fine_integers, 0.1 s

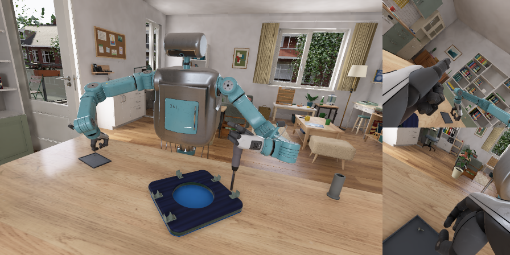R 383 -360 50, -6 -25 -97, -99 11 3, 0, tips 18 35 107, 19 58 108, 7 43 74. L 427 290 278, -50 -86 8, -86 50 -5, 0, tips 64 -96 80, 22 -33 63, 5 -30 62. Base. Camera 1108 356 497, -91 -27 -30, -31 95 7
38325,-36026,5022,19465,-21723,2181,12,1779,3544,10675,1853,5813,10825,651,4300,7369,42699,29045,27840,7415,-13673,8746,0,6392,-9602,7951,2179,-3334,6333,464,-3036,6232,0,0,0

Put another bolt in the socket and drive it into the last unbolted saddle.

37531,-37951,3722,22182,-19207,2581,0,1783,3545,10675,1850,5812,10829,647,4306,7386,42685,28946,27125,7439,-13765,8705,0,6452,-9578,7946,2150,-3566,6144,470,-3435,5767,-15,20,1
